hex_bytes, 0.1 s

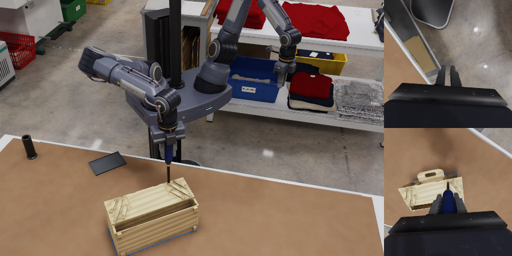R -69 885 982, -1 100 0, 95 1 32, 30. L 417 874 1445, -1 100 0, 67 1 74, 11. Base. Camera 1186, 1 62 79, 100 -2 0

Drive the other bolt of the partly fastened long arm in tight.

800800800800800800FF1800800800800800800E62800800800
